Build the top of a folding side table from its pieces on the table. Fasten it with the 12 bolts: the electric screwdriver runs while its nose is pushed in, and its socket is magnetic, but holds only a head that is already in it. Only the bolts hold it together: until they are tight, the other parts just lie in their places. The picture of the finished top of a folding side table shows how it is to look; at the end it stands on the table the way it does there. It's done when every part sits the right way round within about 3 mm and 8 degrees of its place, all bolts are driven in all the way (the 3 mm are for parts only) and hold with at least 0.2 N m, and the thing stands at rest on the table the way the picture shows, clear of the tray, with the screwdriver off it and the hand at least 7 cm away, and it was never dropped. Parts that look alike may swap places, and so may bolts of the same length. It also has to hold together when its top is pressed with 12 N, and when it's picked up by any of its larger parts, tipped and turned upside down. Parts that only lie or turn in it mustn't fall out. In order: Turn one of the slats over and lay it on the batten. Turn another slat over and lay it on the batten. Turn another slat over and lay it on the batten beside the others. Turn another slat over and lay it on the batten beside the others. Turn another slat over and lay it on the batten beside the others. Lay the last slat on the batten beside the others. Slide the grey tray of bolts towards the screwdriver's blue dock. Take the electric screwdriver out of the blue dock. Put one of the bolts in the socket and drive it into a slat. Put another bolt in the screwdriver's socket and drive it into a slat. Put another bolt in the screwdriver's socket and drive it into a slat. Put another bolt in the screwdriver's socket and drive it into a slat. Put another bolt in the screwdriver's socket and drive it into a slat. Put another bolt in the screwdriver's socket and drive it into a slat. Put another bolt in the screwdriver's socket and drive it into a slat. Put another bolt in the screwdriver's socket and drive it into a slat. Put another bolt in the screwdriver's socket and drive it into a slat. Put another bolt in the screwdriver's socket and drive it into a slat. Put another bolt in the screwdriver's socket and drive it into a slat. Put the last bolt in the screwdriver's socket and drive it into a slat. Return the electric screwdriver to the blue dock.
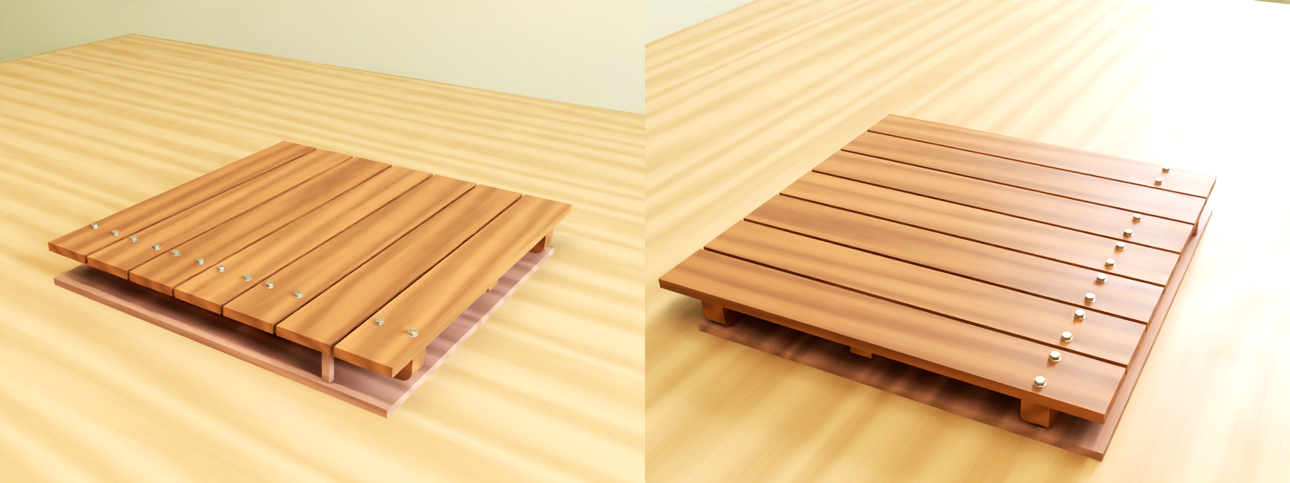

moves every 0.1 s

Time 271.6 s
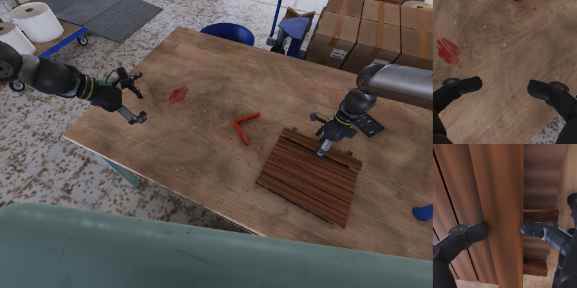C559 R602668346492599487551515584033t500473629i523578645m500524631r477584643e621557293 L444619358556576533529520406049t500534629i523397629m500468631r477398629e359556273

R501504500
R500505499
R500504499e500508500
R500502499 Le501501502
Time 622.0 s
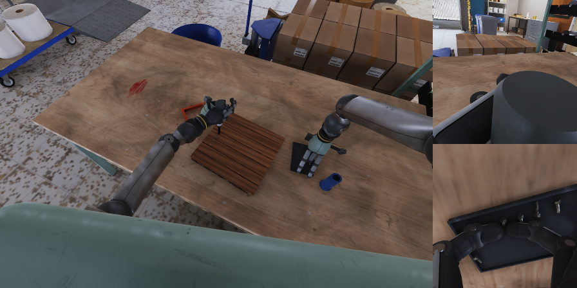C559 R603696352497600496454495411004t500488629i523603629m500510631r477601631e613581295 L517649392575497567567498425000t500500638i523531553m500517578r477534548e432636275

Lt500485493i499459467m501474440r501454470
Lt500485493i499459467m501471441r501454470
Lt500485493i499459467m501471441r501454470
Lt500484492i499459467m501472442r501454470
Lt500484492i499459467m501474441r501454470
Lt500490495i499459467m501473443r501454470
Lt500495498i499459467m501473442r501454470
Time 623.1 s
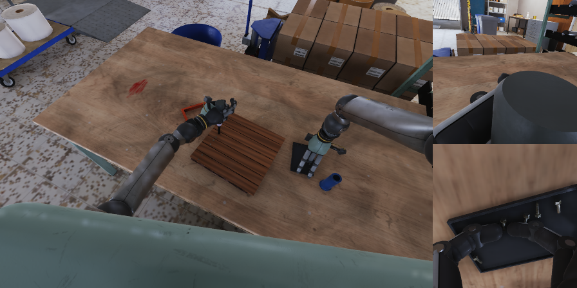C559 R603696352497600496454495412005t500488628i523603629m500510631r477601631e613581295 L517649392575497567567498425000t500501639i523531553m500517578r477534548e432636275

R499501499t500504501m500495500 Lt500489496i499459467m501474441r501454470
Lt500489495i499459467m501470441r501454470
R499500499m500495500 Lt500488495i499459467m501471441r501454470
Rt500503501 Lt500487494i499459467m501472442r501454470
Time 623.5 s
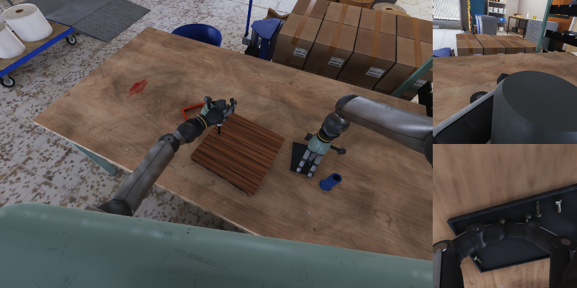C559 R603696352497600496454495411000t500491628i523603629m500506631r477600632e613581295 L517649392575497567567498425000t500500638i523531553m500517578r477534548e432636275

Rt500499500m500499499 Lt500487494i499459467m501473442r501454470
Rt500501499i500498501m500496497r500501499 Lt500486494i499459467m501470442r501454470
Rt500502498i500494505m500494496r500497502e498506499 Lt500488495i499459467m501471442r501454470
Ri500494505r500494505 Lt500488494i499459467m501472443r501454470
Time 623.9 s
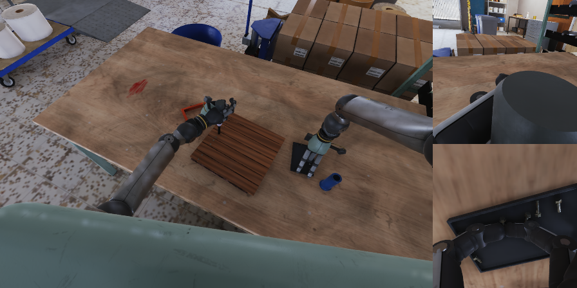C559 R603696352497600496454495411000t500491628i523600631m500506630r477599633e613582295 L517649392575497567567498425000t500499638i523531553m500517578r477534548e432636275

Ri500494505r500493505 Lt500487494i499459467m501473442r501454470
Ri500494505r500493505 Li499459467m501471442r501454470
Ri500493505r500493505 Lt500487494i499459467m501471441r501454470
Ri500493505 Lt500486493i499459467m501472442r501454470
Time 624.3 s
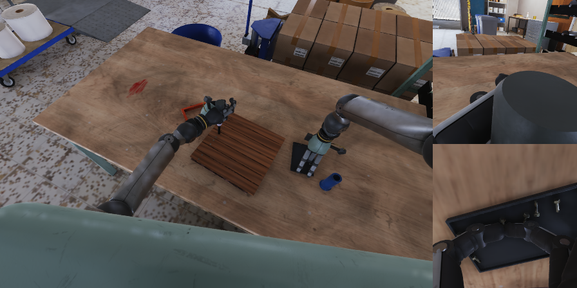C559 R603696352497600495454494411000t500491628i523594637m500506630r477597634e613582295 L517649392575497567567498425000t500498637i523531553m500517578r477534548e432636275

Ri500494504 Li499459467m501474441r501454470
Ri500493504 Lt500485493i499459467m501471441r501454470
Lt500485493i499459467m501473440r501454470
Ri500493504r500493505 Lt500484492i499459467m501474440r501454470
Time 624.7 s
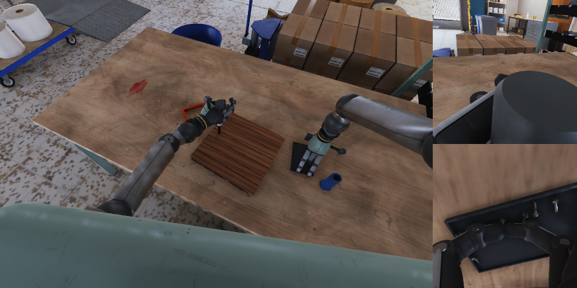C559 R602696352496600495454494411000t500491628i523592638m500505630r477596635e613582295 L517649392575497567567498425000t500498637i523531553m500517578r477534548e432636275

R501501501 Lt500490496i499459467m501472443r501454470
Lt500495498i499459467m501473442r501454470
Rt500503498i500493504 Lt500497499i499459467m501473439r501454470
Li499459467m501471442r501454470
Lt500492497i499459467m501472442r501454470
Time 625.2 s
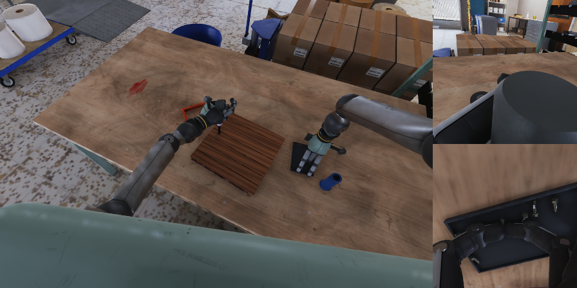C559 R602696352496600494454493412000t500491628i523591638m500506630r477595635e613582295 L517649392575497567567498425000t500501638i523531553m500517578r477534548e432636275

R501499501 L500504499t500490496i499459467m501472442r501454470
R501495501 L500502499i499459467m501472439r501454470
R501489502i500493504 L500500499t500489495i499459467m501473439r501454470
R501481502i500493504m500495498r500493504 L500497498t500488495i499459467m501474440r501454470
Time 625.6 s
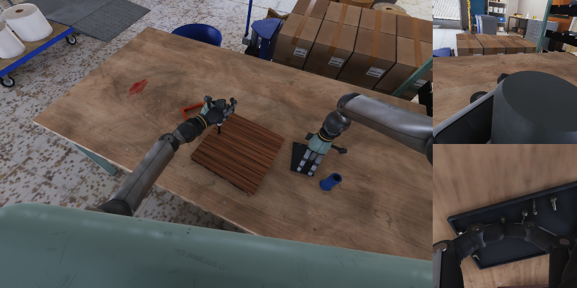C559 R603694352497600495454494411000t500491628i523587640m500505630r477591639e614581294 L517648392575497567567497425000t500501638i523531553m500517578r477534548e432636275

R498475500502504501500i500493504r500494503 L500493498t500487494i499459467m501474440r501454470
R493472499504513504500i500493503r500495503 L500488498t500487494i499459467m501471441r501454470
R488473499506523507500i500494503r500494503 L501480498t500486494i499459467m501471441r501454470
R485480498507531510500r500494503 L503477496t500486494i499459467m501472442r501454470
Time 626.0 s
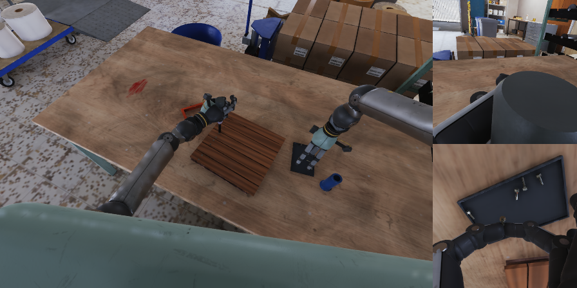C559 R601684352493600500442496418000t500491628i523580644m500505630r477585642e622576286 L517645392575496567567497425000t500499638i523531553m500517578r477534548e432637273

R483487499507536514500r500496502 L506478495t500488495i499459467m501473442r501454470
R482490499505537516500r500496501 L512479495t500487494i499459467m501471442r501454470
R482490500504536517500r500497501 L516481494i499459467m501471441r501454470
R481490500503536519500 L519482492t500486493i499459467m501472442r501454470
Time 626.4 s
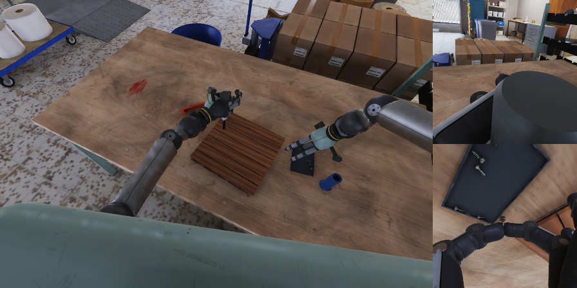C559 R592678353475595519408483464000t500491628i523578645m500505630r477578645e631579273 L522635390574495567567497425000t500499638i523531553m500517578r477534548e434637273

R481490500501535521500e511506474 L519484490i499459467m501474441r501454470
R481490500500534523500 L520483490t500485493i499459467m501471441r501454470
R480490500499533524500 L520483491t500485493i499459467m501473440r501454470
R481491499497531525500 L520484492i499459467m501474440r501454470
